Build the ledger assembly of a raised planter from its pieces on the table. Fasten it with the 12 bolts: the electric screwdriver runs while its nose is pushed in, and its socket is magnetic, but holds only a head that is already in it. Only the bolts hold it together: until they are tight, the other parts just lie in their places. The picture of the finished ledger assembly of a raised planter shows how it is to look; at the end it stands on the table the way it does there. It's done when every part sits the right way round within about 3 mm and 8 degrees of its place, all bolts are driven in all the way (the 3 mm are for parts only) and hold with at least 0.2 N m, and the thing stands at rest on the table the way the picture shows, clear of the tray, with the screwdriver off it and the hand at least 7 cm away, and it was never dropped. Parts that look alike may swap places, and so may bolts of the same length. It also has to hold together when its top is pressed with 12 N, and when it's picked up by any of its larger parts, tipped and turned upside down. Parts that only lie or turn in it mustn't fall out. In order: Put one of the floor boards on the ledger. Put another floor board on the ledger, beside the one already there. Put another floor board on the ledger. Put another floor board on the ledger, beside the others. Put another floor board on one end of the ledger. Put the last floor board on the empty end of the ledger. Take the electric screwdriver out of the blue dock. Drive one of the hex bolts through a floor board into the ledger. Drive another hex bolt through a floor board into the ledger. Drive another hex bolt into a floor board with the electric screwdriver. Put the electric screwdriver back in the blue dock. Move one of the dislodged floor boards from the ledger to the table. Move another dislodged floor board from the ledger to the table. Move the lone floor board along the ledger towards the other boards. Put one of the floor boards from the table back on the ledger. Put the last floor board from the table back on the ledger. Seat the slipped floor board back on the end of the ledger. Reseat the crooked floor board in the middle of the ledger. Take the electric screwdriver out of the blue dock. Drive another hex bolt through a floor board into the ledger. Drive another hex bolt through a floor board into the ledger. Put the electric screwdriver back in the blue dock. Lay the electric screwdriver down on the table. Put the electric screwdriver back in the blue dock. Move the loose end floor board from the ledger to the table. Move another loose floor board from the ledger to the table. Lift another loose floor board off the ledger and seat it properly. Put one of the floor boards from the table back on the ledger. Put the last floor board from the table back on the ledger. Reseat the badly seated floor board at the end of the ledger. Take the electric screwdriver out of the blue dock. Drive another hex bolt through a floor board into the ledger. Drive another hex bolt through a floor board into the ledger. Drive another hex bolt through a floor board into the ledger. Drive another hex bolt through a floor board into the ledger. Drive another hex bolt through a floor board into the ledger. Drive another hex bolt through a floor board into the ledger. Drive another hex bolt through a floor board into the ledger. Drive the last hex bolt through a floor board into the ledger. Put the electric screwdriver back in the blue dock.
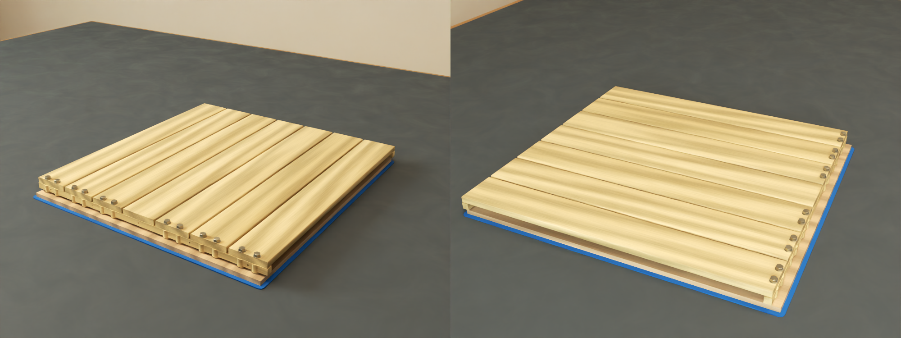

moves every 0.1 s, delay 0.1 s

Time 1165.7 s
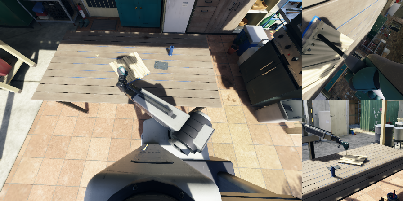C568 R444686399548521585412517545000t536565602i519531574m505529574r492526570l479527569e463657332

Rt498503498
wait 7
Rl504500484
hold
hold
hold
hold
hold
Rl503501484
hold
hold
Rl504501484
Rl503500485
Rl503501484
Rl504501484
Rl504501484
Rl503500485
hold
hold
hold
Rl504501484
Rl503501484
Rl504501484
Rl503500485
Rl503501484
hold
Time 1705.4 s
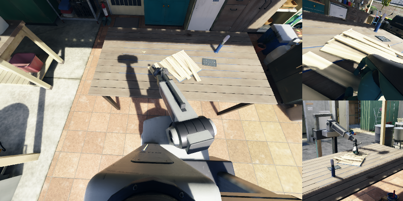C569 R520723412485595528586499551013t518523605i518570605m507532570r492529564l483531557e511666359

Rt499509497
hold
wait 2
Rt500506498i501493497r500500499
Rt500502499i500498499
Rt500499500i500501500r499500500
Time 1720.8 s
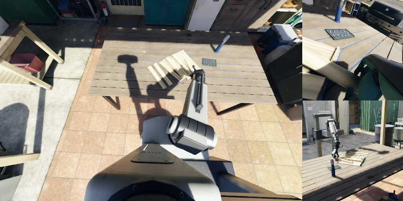C569 R618716397490596524596503528014t517524605i517571604m507535583r492531576l483531567e588658353

Rm500498496r500499496l501499496
Rm500499496r500499496l501499496
Ri501492497m500499496r500499496l501500496
Rm500499496r500499496l501500497
Rm500499496r500499496l500500497
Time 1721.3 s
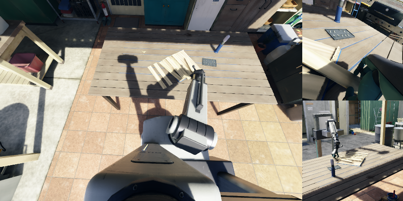C569 R618716397490596524596503528013t517524604i517571605m507532577r492529570l484530561e588658353

Rm500499496r500499496
R501499500m500500497r500500496
R501497500m500500497r500500496l500501499
hold
Rm500501498r500500497
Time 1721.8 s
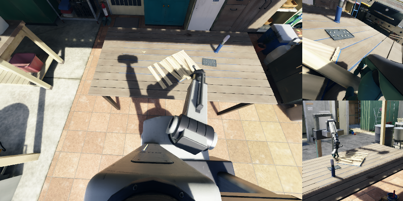C569 R618715397490596524596503528012t517524604i517571605m507532572r492528566l483531557e588657353

Rm500501498
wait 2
R502500502
R505500503500498500500
R509500504500496500500
R512501505500494500500
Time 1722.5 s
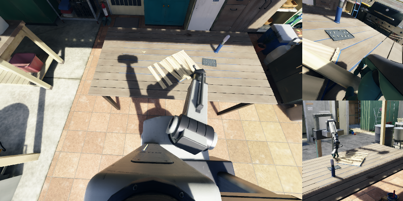C569 R620715398489596524595503531013t517524604i517571605m507533570r492528564l483531557e590657354

R513501506500494500500
R515501506500494500500
R515500507500493500500
R515500508500493500500
R515500507500494500500
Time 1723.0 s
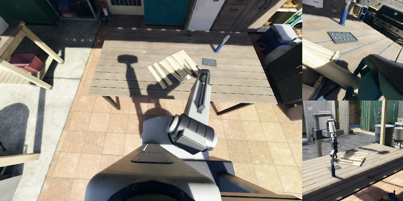C569 R627716401486597522591503542013t517524604i517571605m507533570r492528564l483531557e600658355

R514500507500494500500
R511500506500495500500
R509501505500496500500
R506502503500497500500
hold
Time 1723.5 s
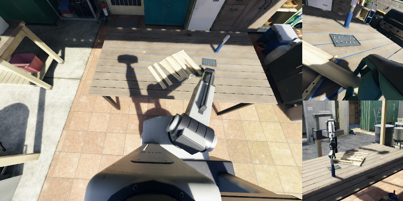C569 R633716404484597521586503551013t517524604i517571605m507533570r492528564l483531557e606658357

R500502500t500504499i501496499r500500499
Rt500499500i500501500r500500499l500500499
Rr499500500l500500499
Rr499500500l500500501
Rt500498500i500502500r500500501l500500501
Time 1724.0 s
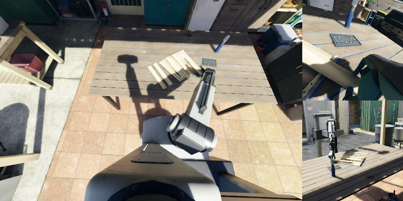C569 R633716404484597521586503551014t517523604i517572605m507533570r492528564l483531556e607659357

Rt500498501i500502500r501500500
Rt499495502i499505500m500500502r500500501l500500502
Rt499495502i499505500m500501508r500501505l500500507
Ri499504500m500501511r499501506l500500506
Rm500502511l500501509
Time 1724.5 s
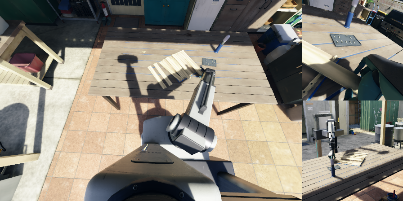C569 R633716404484597521586503551022t517518606i516577605m507533575r492529568l483531560e606659357

Rm499503508r500501503l500500503
Rm499503506r500501503l500500505
R500498501r500501503l500501506
R500494501r500501503
R500490501m500500501r500501503l500501502
